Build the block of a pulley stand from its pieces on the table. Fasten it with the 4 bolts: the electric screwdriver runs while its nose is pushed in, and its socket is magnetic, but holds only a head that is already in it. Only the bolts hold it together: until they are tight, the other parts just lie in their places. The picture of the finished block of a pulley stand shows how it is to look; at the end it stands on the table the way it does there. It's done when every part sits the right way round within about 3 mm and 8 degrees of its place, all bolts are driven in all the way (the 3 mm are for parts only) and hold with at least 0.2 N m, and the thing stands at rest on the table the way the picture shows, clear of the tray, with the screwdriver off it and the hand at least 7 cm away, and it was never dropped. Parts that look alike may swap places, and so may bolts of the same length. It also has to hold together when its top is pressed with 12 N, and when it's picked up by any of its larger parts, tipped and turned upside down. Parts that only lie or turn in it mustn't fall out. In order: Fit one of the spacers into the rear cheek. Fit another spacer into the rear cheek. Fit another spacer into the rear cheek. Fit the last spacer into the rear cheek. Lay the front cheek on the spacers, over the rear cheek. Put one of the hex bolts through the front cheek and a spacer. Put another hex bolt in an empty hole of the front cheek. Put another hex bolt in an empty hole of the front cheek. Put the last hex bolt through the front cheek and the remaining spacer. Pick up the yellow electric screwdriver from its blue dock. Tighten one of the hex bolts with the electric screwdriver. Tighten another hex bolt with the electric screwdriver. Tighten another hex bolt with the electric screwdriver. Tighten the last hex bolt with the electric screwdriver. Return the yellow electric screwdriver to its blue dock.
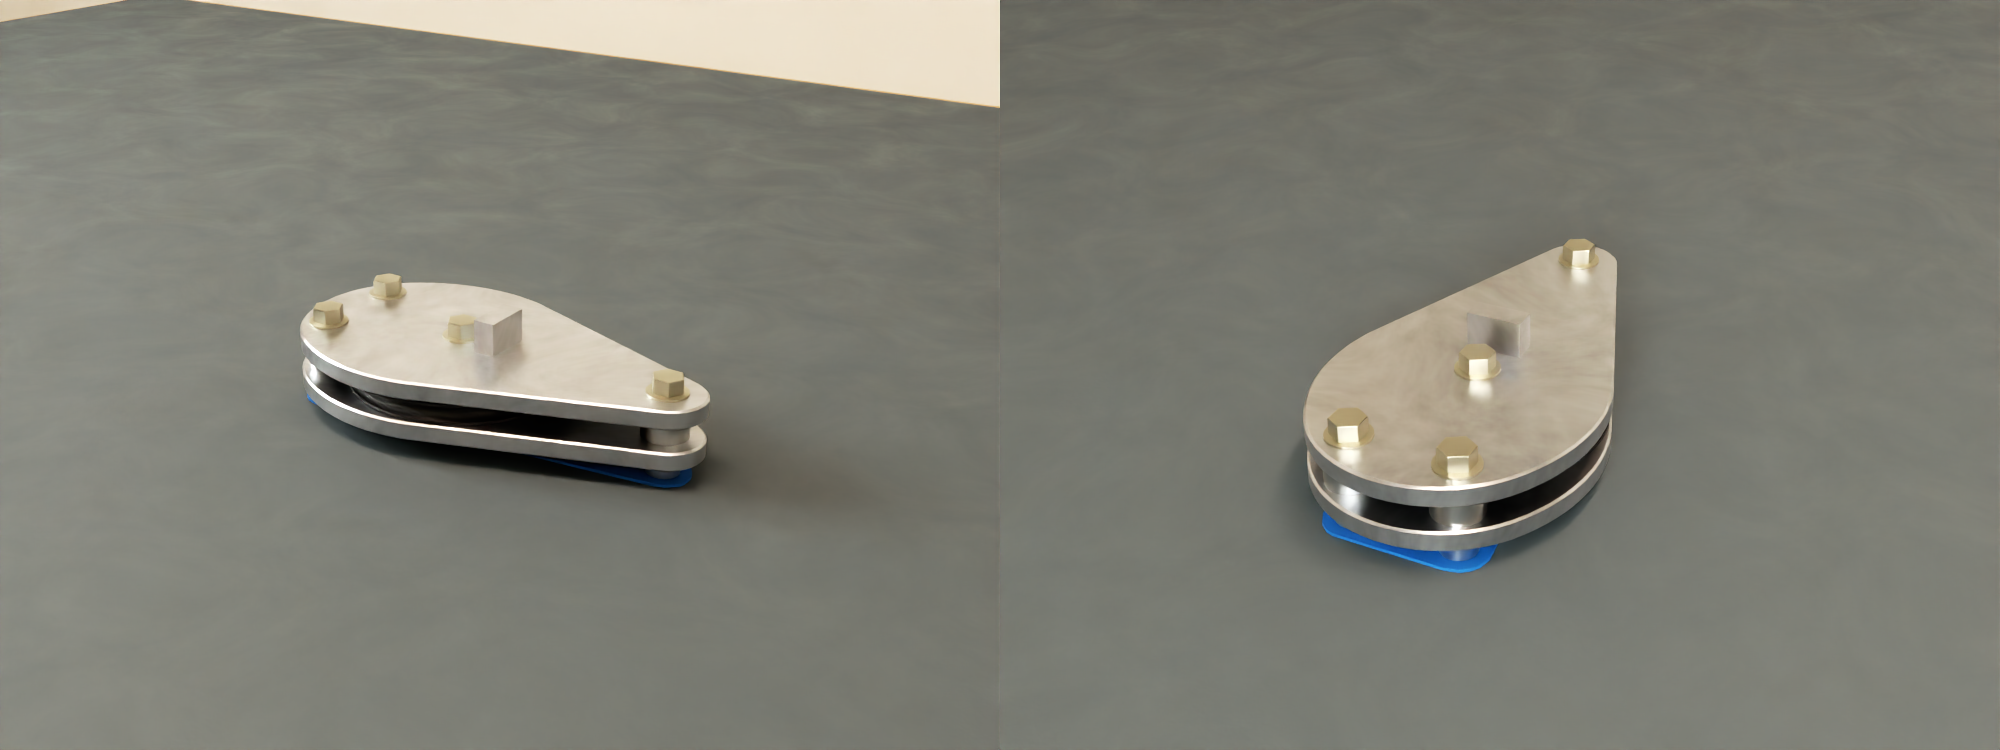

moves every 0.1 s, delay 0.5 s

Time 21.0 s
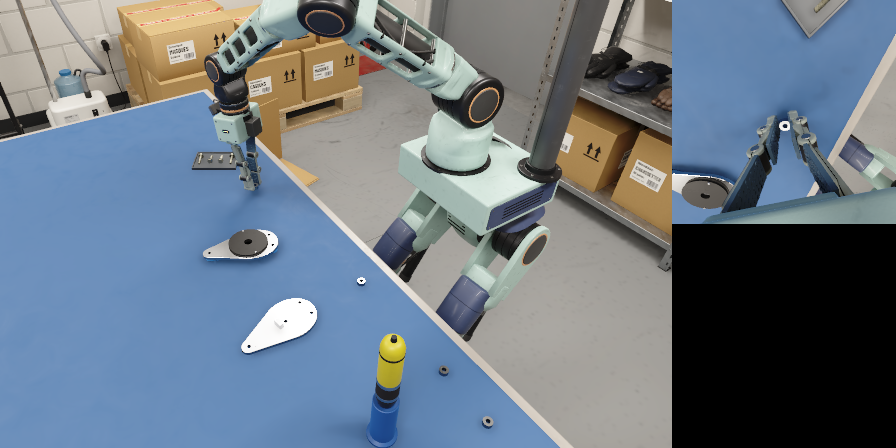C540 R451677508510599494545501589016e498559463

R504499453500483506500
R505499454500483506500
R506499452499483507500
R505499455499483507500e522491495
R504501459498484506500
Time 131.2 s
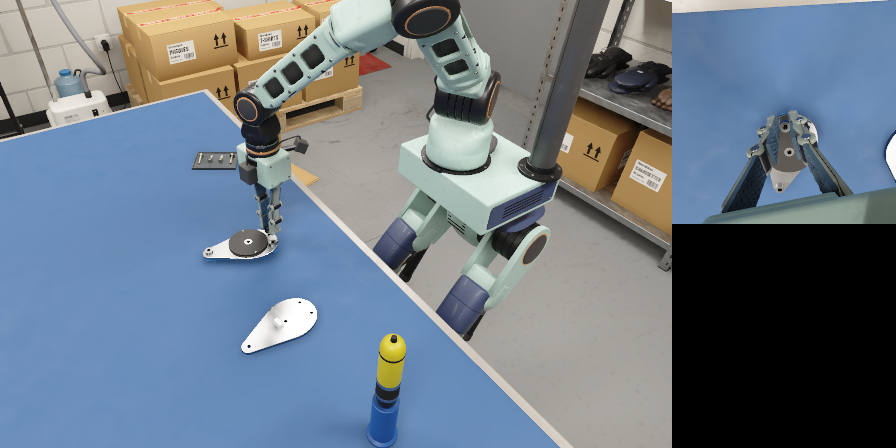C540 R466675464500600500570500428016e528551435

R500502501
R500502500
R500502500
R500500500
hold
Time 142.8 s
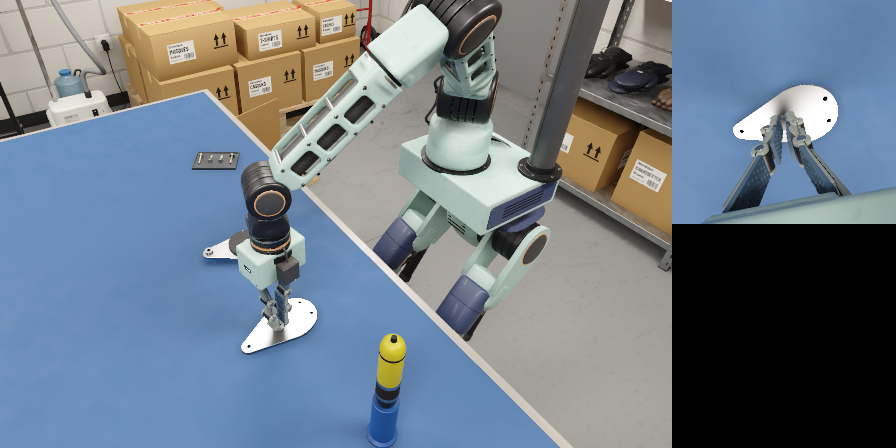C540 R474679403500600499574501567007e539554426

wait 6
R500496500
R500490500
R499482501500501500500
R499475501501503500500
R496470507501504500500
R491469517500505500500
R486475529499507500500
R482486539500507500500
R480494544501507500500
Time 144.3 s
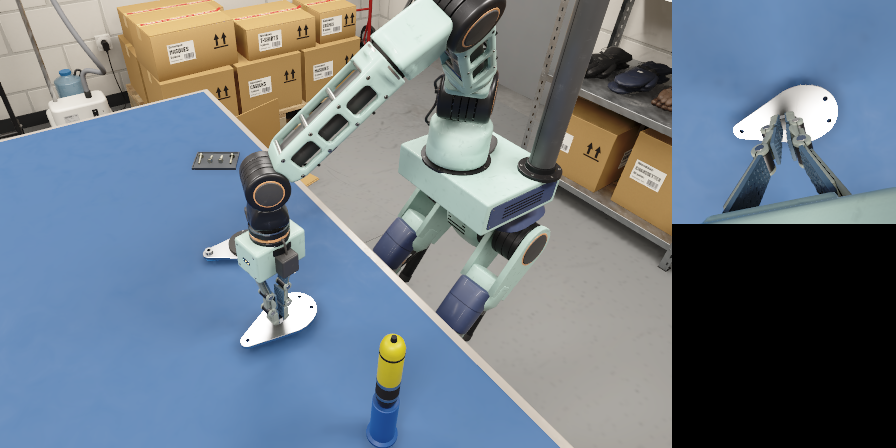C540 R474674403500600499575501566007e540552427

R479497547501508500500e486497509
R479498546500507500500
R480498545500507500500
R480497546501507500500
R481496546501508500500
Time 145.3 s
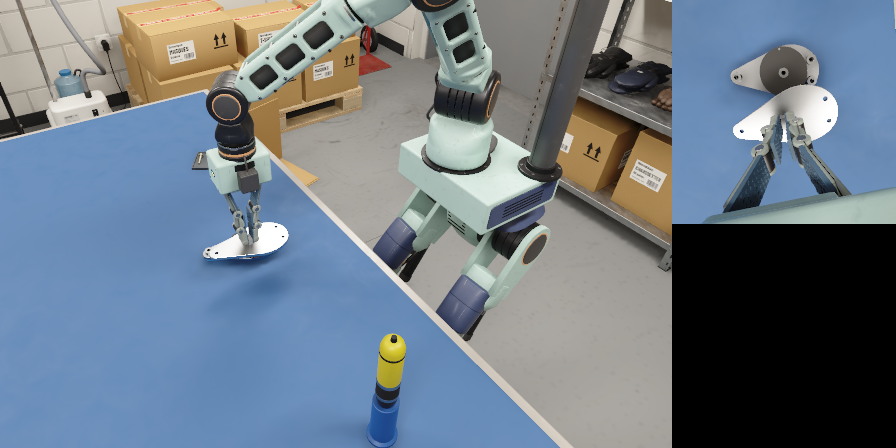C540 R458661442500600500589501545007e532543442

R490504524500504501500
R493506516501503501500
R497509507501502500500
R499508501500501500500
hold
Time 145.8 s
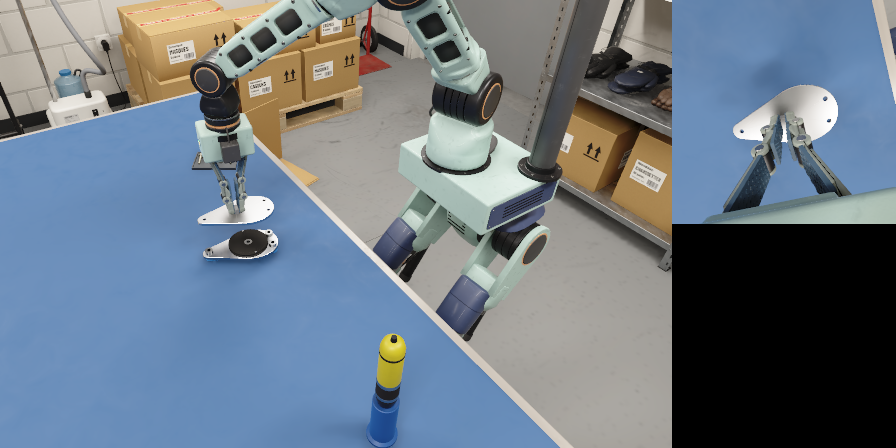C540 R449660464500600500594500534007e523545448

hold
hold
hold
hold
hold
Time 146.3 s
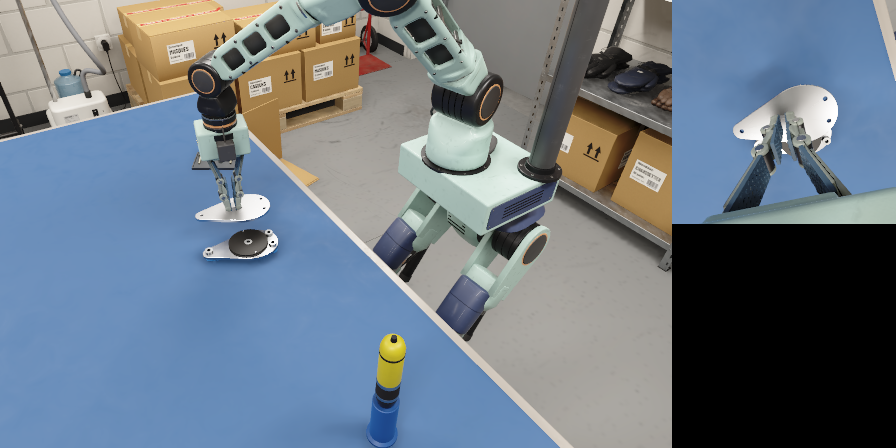C540 R446664469499600500595501530007e518548449

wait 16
R501500499
R503502493
R505504485
R508506477
R510508473
R509509476
R507510480
R504509487
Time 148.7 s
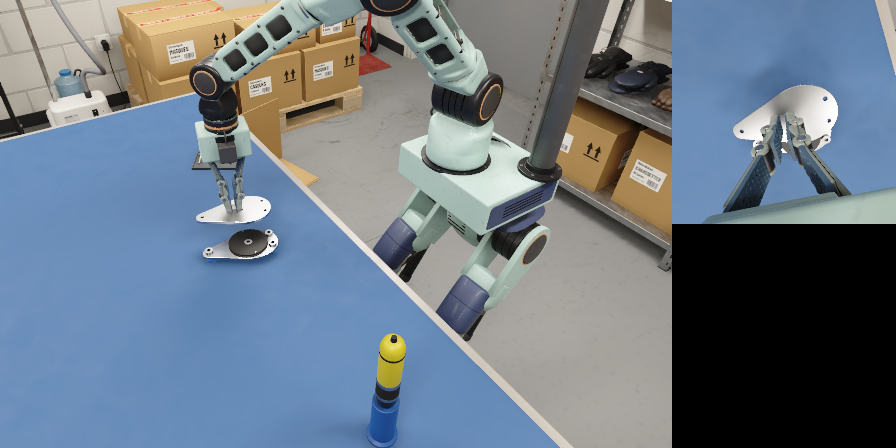C540 R447665467499600500595501530007e518547449

R502508494
R501505497
R500503499
R500502500
R500502500
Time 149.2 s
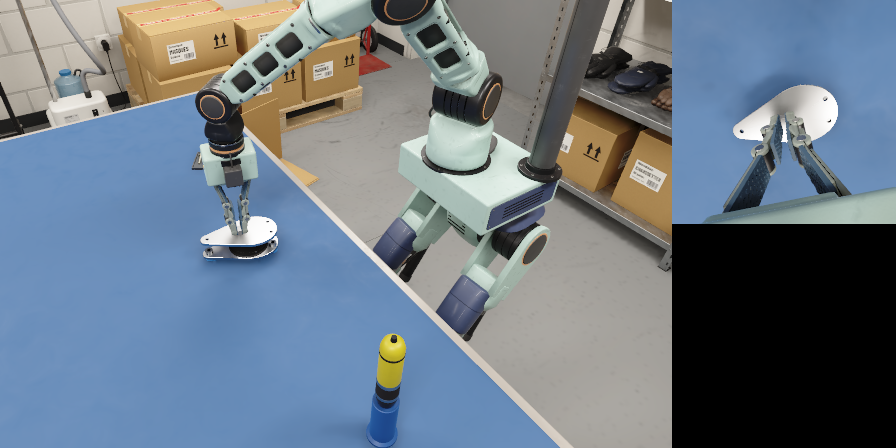C540 R451670455499600500595501530007e521549444

hold
R500501501
R500502501
hold
R500501500
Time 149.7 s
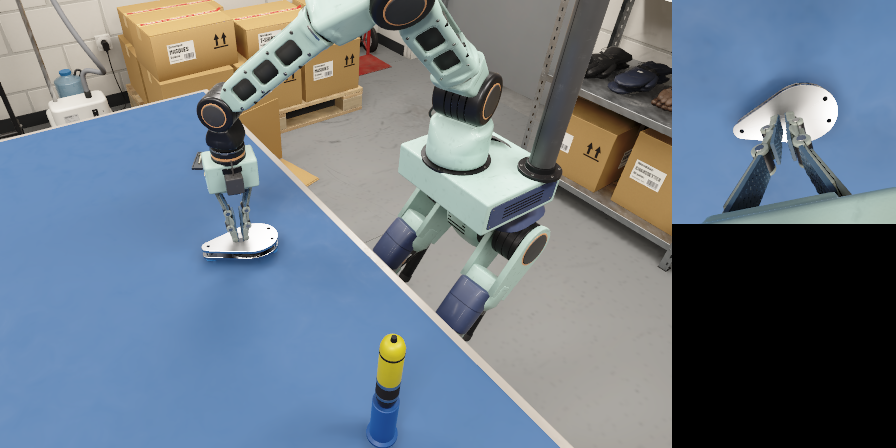C540 R451672454499600500595501530007e521550442

R500501500
hold
R501501500
hold
hold
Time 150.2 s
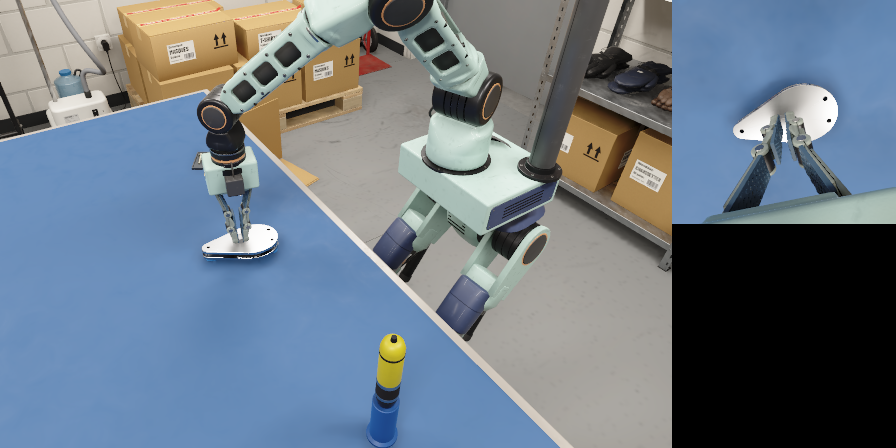C540 R451673454499600500595501530007e520550442

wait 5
R501501500500500500515
hold
hold
hold
R499500500
hold
hold
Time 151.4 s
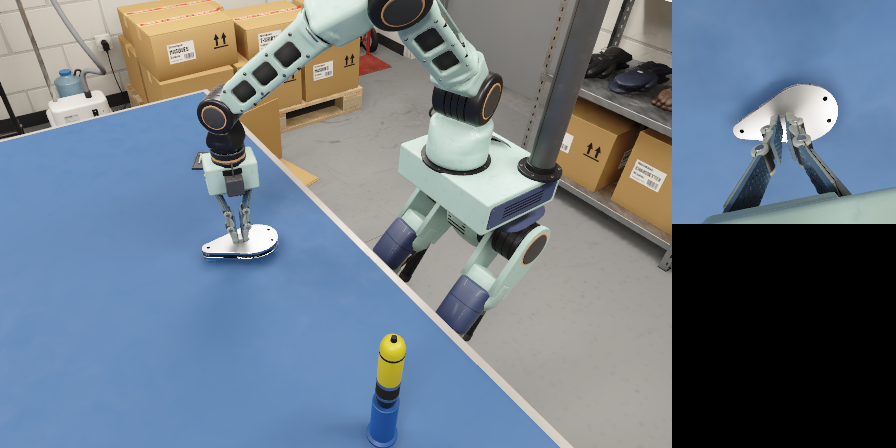C540 R451673454499600499595501531008e520550443

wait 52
R500498500
R500493500
R500486501499500500503
R499478504497501499500e505491507
R497474510495503498500
R495477522493504497496
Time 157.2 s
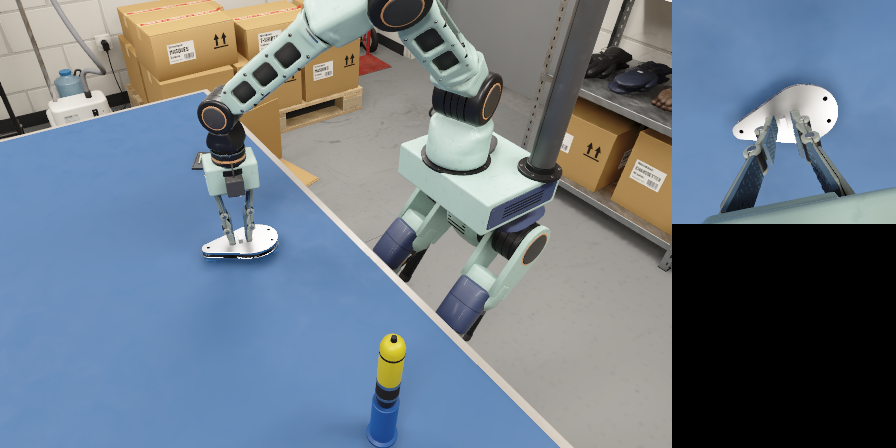C540 R451674454499600500595501531022e520551442

R492483536491505497500
R490491545490505497500
R489497548489505497500
R489500549489505497500
R488500550489505498500
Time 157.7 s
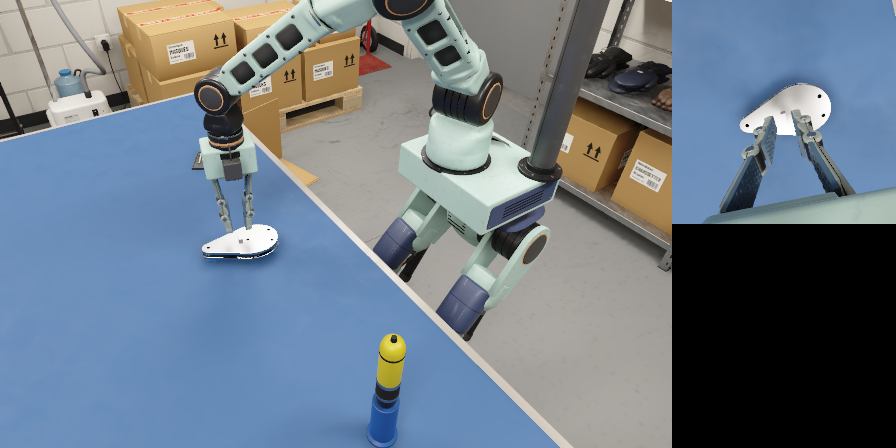C540 R451665456500600495596501529026e522547446

R488500549490505498500
R489501549490505498500
R489501549489506498500e473520538
R490500550489506499500
R491499550489505499500
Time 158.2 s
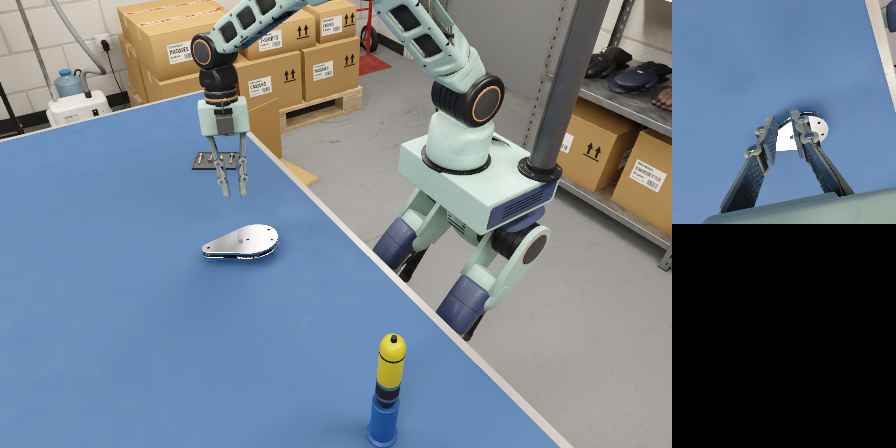C540 R446660480504597476598500519021e510546464

R492499550489505499500
R490499549489506499500
R488500548490506500500
R488503546490505500500
R490508543490505500500
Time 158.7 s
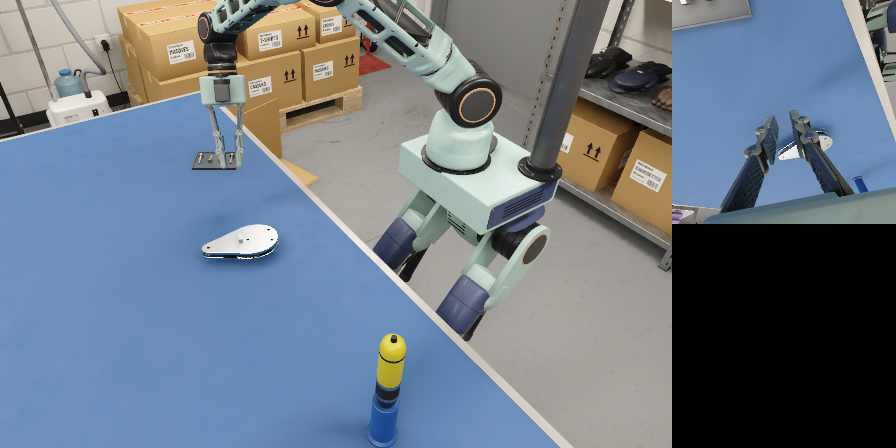C540 R441660507504590457600500509021e496556486

R492516535491505501500
R494522525492504501500
R496524513494504501500
R498523505496503501500
R500519501
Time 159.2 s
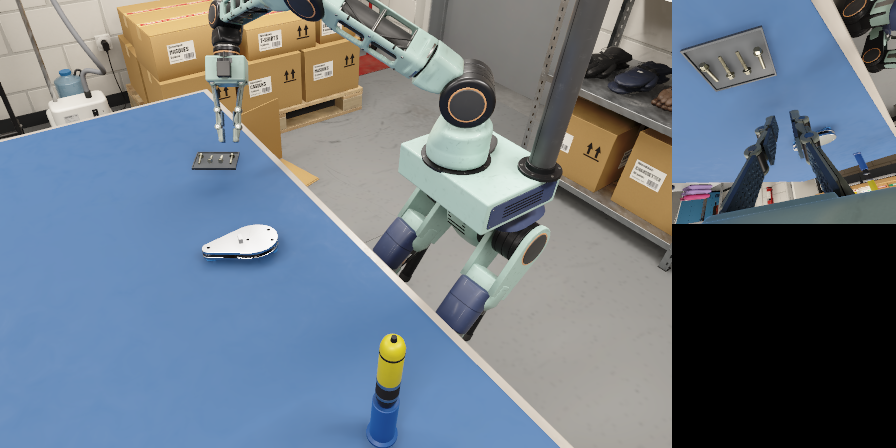C540 R436660533500580440600499500021e489572514

R500514500
R500507500
hold
R500500500500500500500
hold
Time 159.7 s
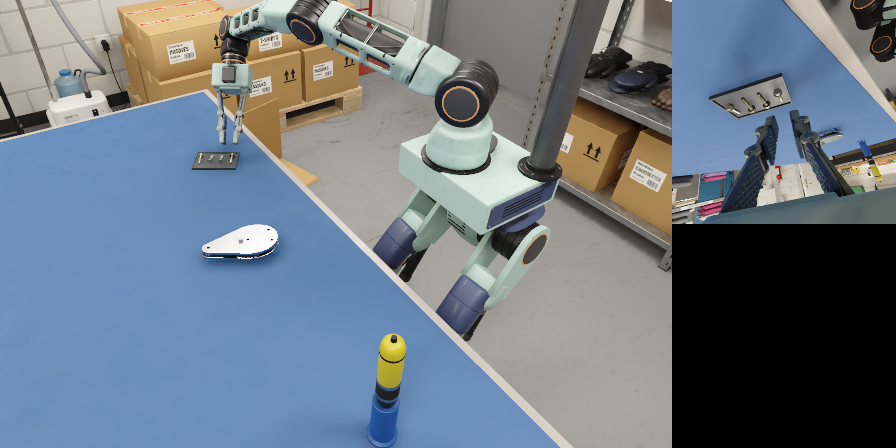C540 R433670545495571430600500493021e489590531

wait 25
R500503500
R501505500e498505498
R501506500
R501506499
R501506499
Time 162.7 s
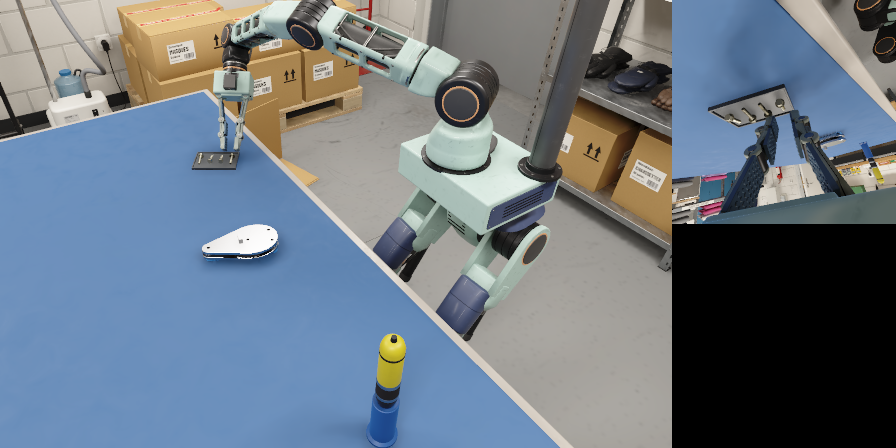C540 R433674545495571430600500493021e489592532

R500506500
R500505500
R500505501
hold
R500502500
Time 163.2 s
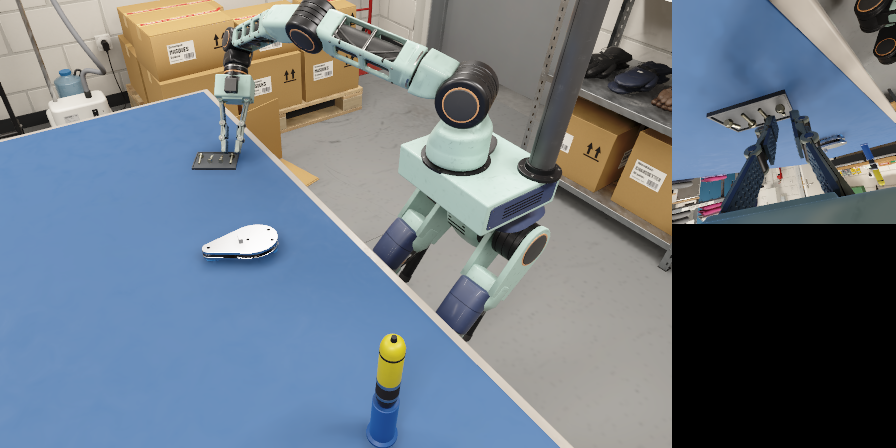C540 R434677545495571429600500493021e489594532

R500500500
hold
hold
hold
hold
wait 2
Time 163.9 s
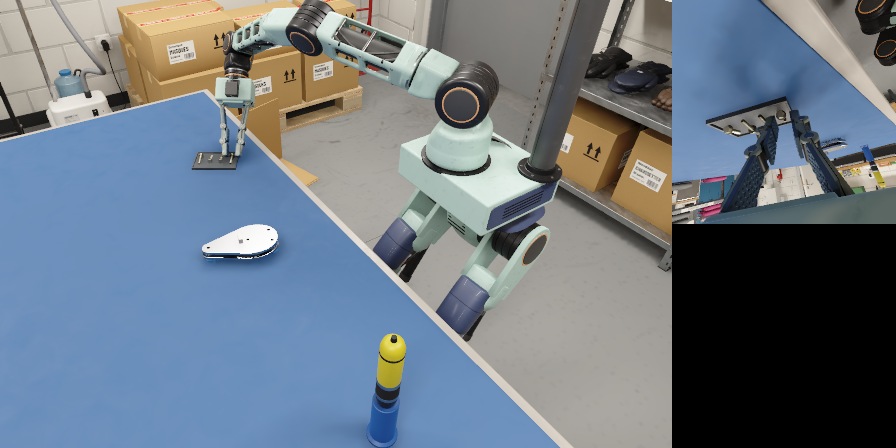C540 R434679545495571429600500493021e488596532

R500501500
R499502500500500500487
hold
hold
hold
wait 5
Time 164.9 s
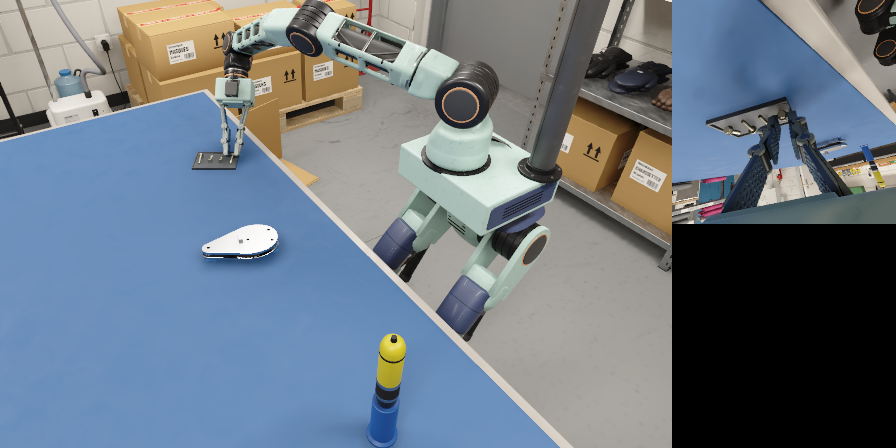C540 R434679545495571429600500493014e488596532

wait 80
R500500500
R500495500
R501487499
R501477499504496500500
R501470498508492500500
R502464492511489500500
R505464484512488500500
R507472472513487501500
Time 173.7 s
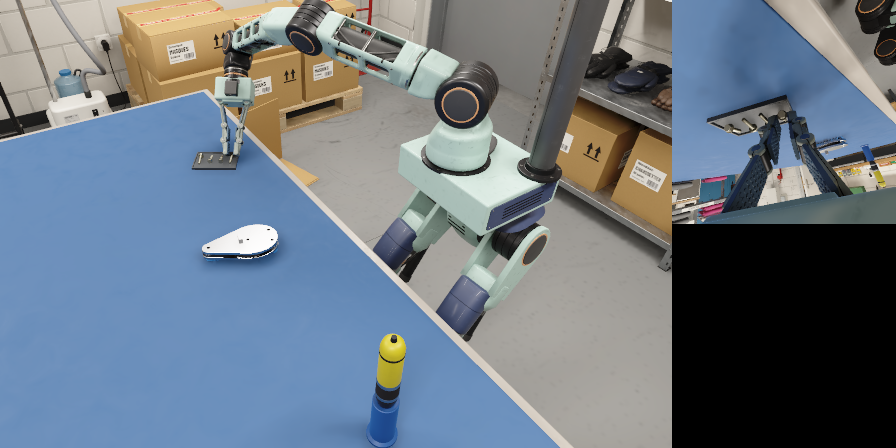C540 R434678545495571429600500493014e489595532

R510485462513486501500
R512494457513486502500e506465441
R513499458513486503500
R513500457512486503500
R512500458512487503500
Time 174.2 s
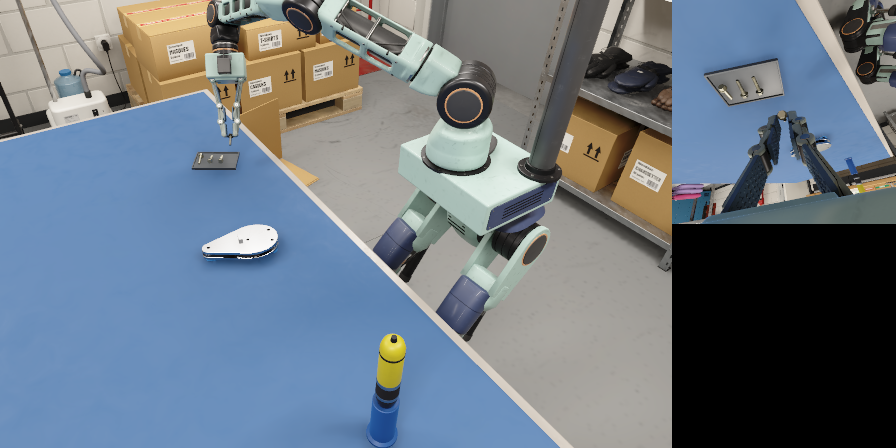C540 R435661540505582443600501509014e488580521

R511500458512487504500
R512500458512487505500
R512500456512486506500
R511499457511487507500
R511499457510487507500e534482464
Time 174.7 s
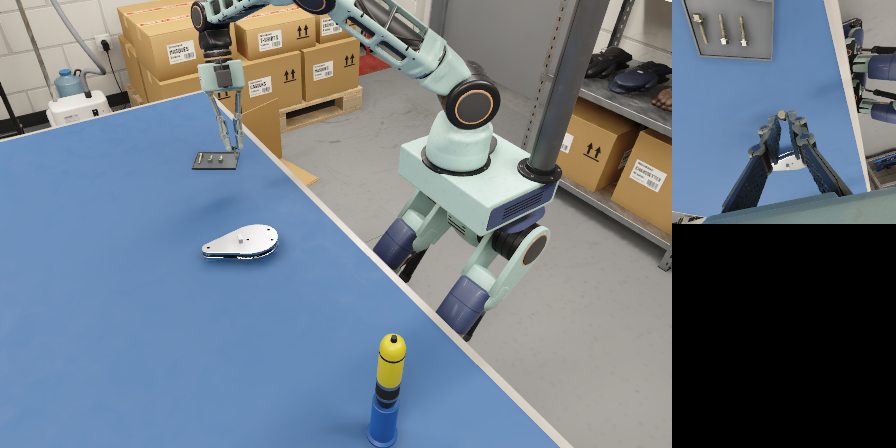C540 R441658517512593466594501534014e493560491

R512500456510487507500
R512500456510487508500
R511499457510487508500
R511499457509487509500
R511500457508487509500
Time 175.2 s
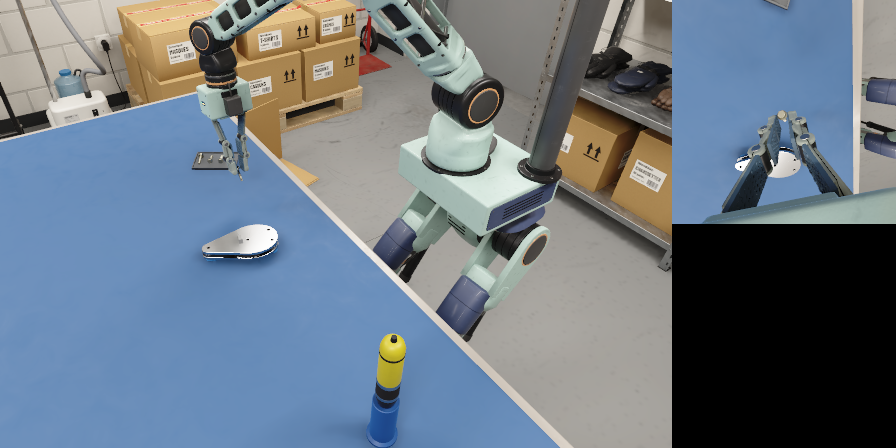C540 R447658494506599490583501556014e508547468

R511502459507488509500
R509506463506489509500
R507512471505491507500
R505516481503495504500
R502517491501498502500
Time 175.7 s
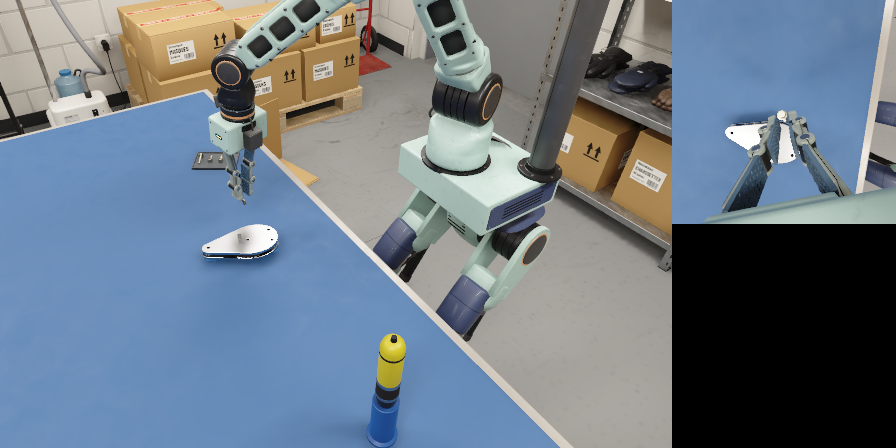C540 R452658470491599508566500575014e528540453

R501514497
hold
R500502501
hold
hold
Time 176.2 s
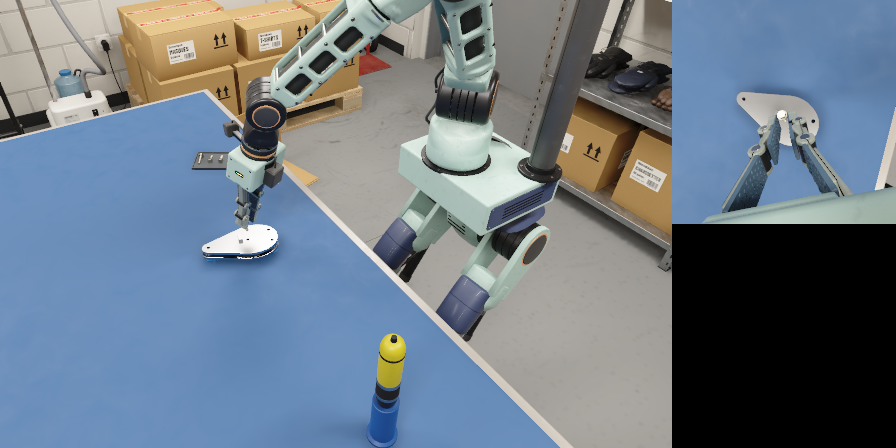C540 R456664454477596516553499585014e539540442

hold
hold
hold
hold
hold
hold
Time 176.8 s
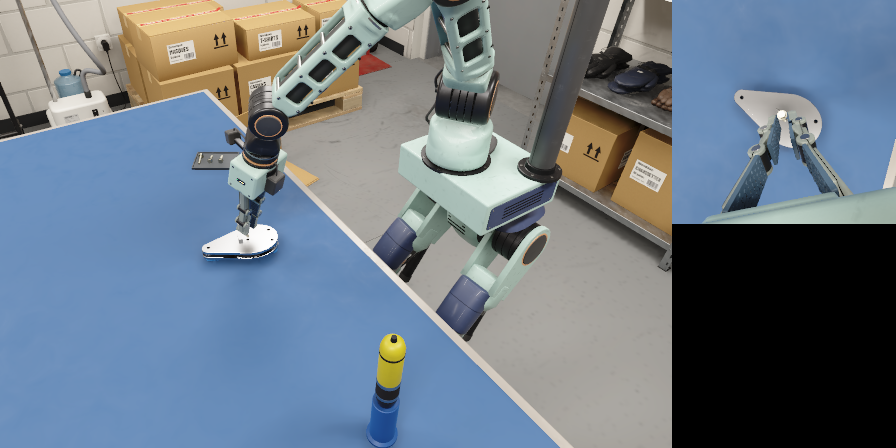C540 R456667454476596515553500585014e538542441

hold
R500503500501499500500
R500506500501499499500
R500506500
R500503501
R500502501
R500503500
R500503500
R500502501
R499501501501500500500
R499501501502500502500
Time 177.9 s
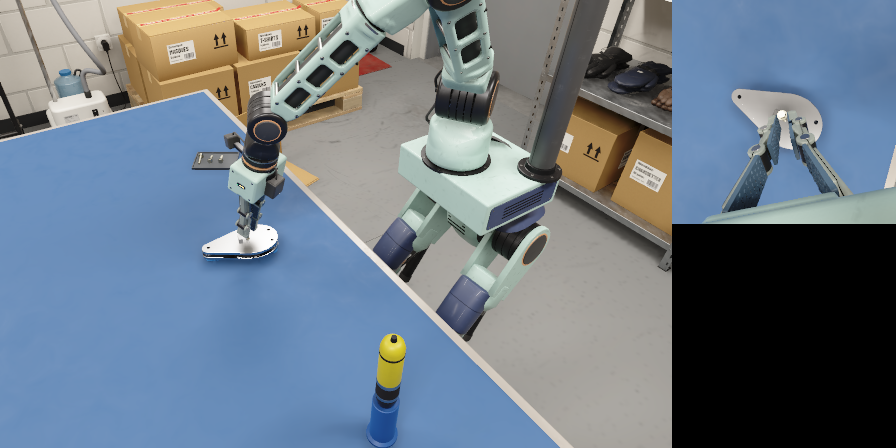C540 R456669455477596516552498585014e537543440

R500502500503500505500
R501502499505500508500
R502503499506500510500
R503503498507500511500
R503503499506500510500
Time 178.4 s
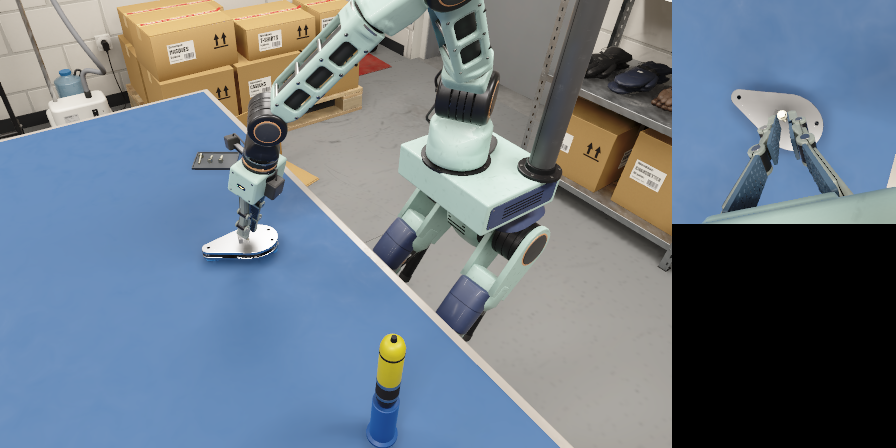C540 R456669455477596516552498585014e536543440

R503502499506500510500
R503502499505500509500
R502503498505501507500
R502503499503501505500
R501503499
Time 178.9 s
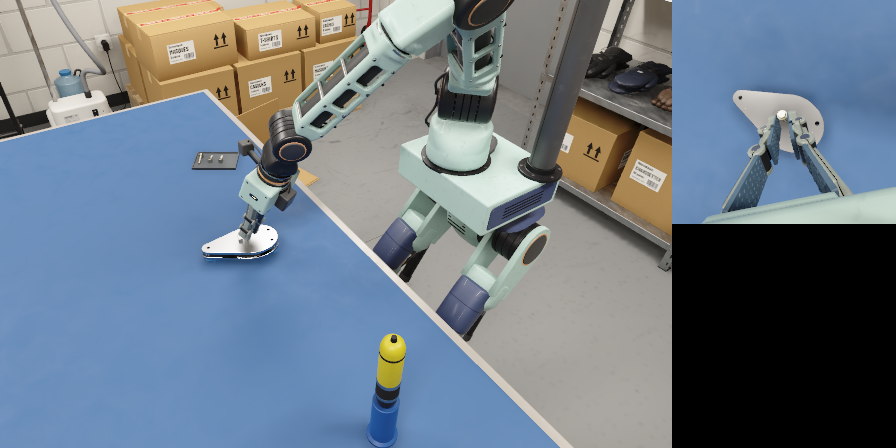C540 R457671454463590525552498585014e546547430

R500502500
hold
hold
hold
hold
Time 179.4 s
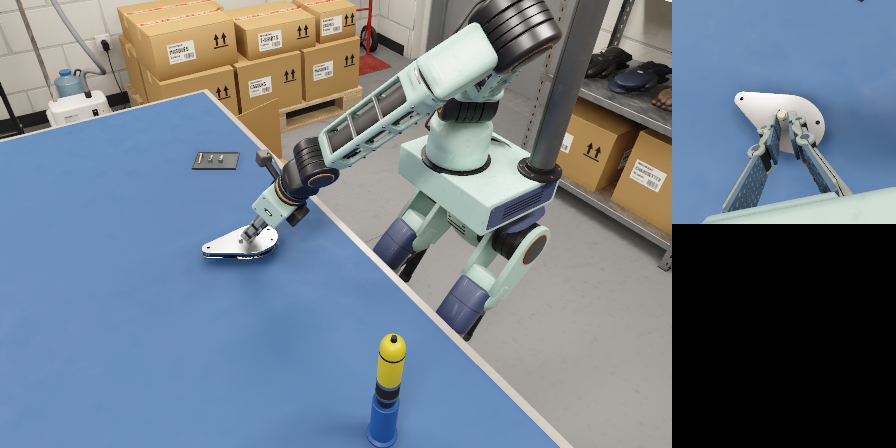C540 R459672453451581533554498584014e557557418

R500500500500499500514
R500500500500499500507
hold
hold
hold
hold
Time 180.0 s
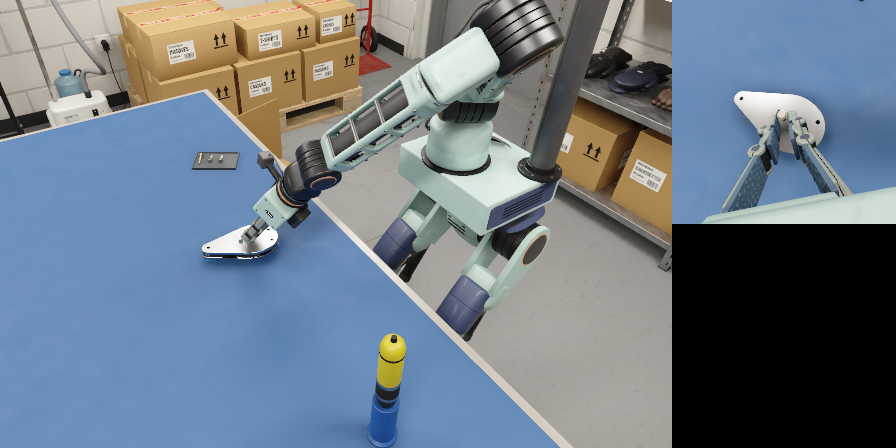C540 R459672453451581533553498585014e557558418

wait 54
R500498500
R500492500
R500485501500498499497
R499480504498493495507
R497480508496488493500
R495486512496487492500
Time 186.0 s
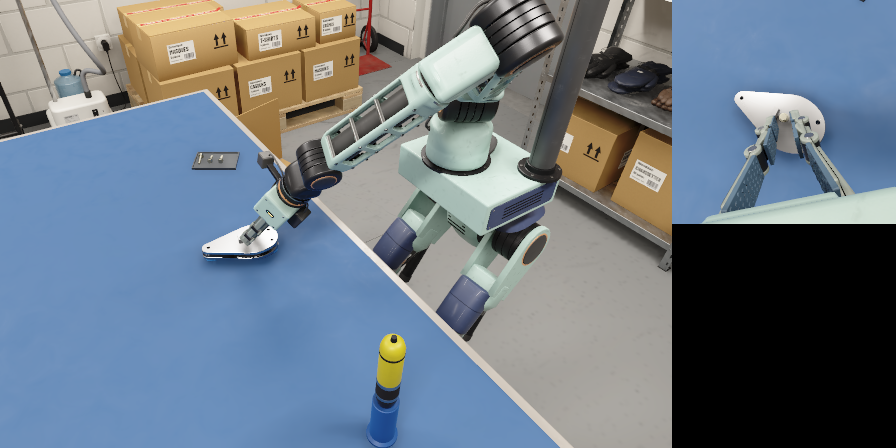C540 R459672453450581532553498585021e557557418

R494491513497488492500
R494493514498488493500
R494494515498488493500
R494497516498488492500
R493499517498488492500
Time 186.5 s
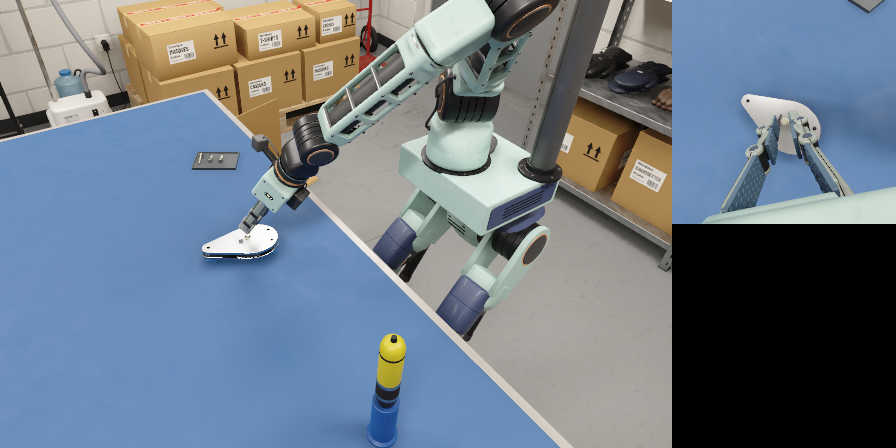C540 R458665455452584525544498590018e555546430

R493499517498488492500
R493498517498488492500
R492499518499488492500
R492499518500488492500
R493500518500487492500
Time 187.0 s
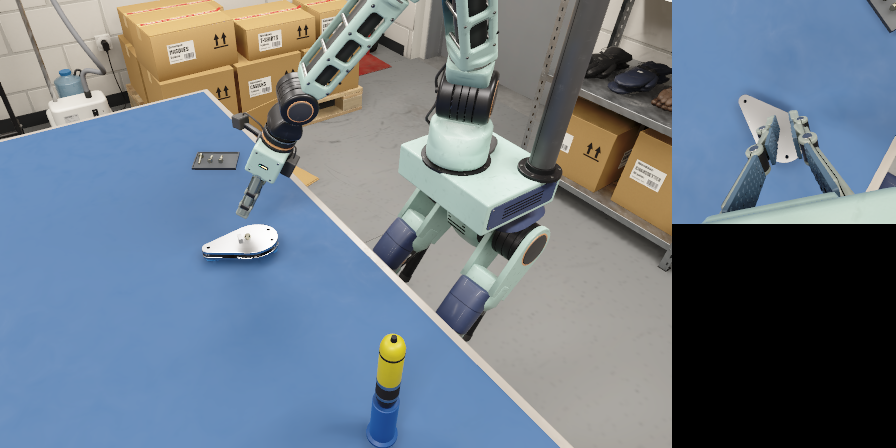C540 R455661463461591511522498598018e542533454

R492501522500485491500
R490501529502481488500
R487501533503477486500
R486500535505476485500
R487500536506476485500
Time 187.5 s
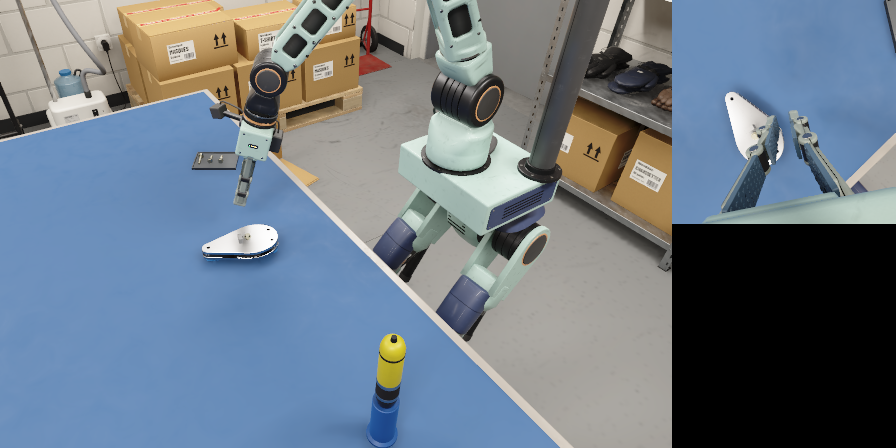C540 R451661472473596502499498600018e532532470

R487499536508475486500
R486500537509475487500e471524499
R485500537510476488500
R484501539512476489500
R485500539513475491500
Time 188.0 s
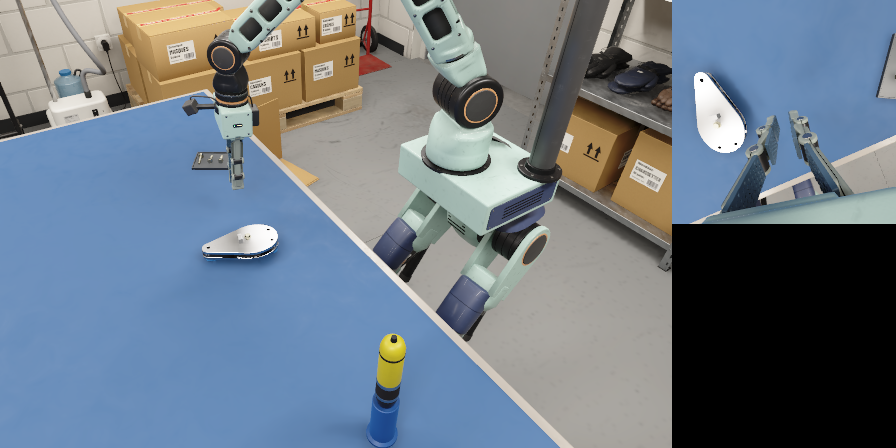C540 R446661488496600500463499593018e517538477

R485500538514475492500
R486500538515475493500
R485501537515475494500
R485503536516475496500
R485509533516476498500
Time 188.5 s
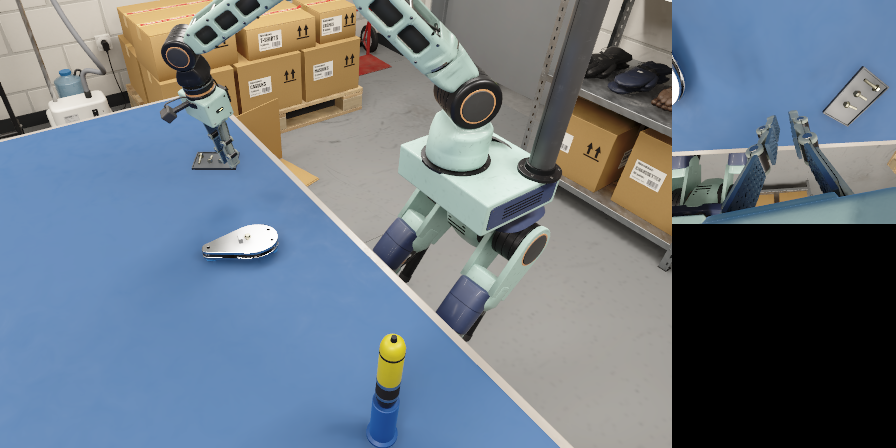C540 R438660509518596520425501566018e502551479

R488518526515477499500
R492523518514479500500
R496523508510483501500
R498520501506489502500
R500517499503495501500
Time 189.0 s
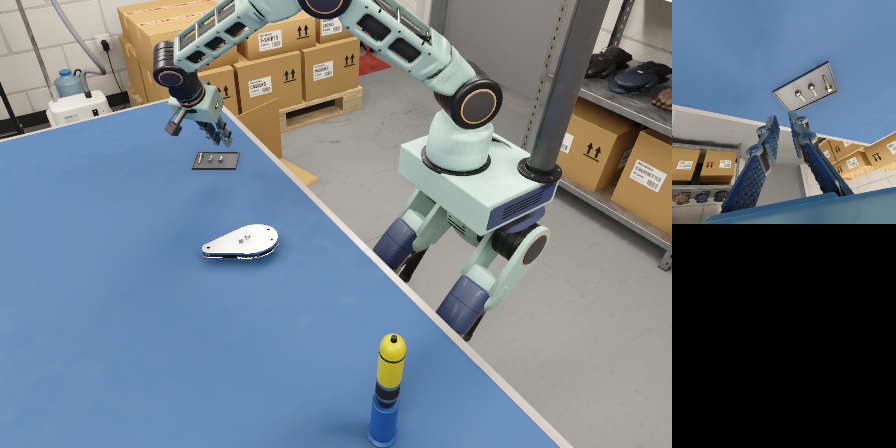C540 R431661529514584552403501525018e495558476

R500513499
hold
R500502499500500501500
R500500499
hold
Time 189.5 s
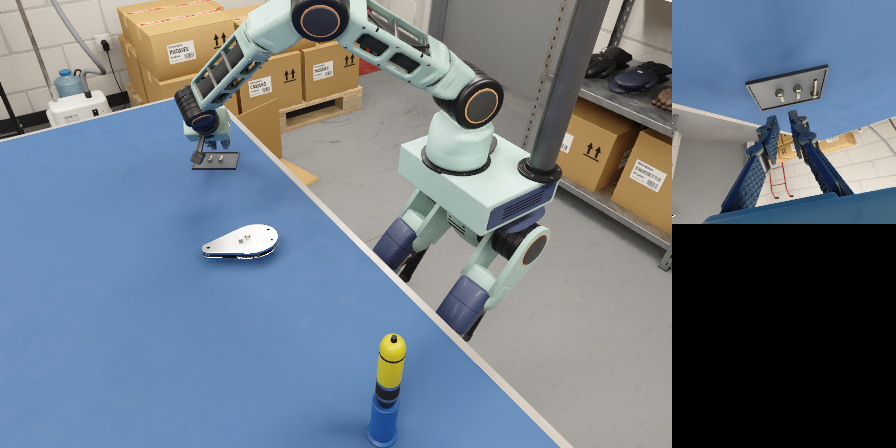C540 R427671538495571570400501492018e493564467

hold
hold
hold
hold
hold
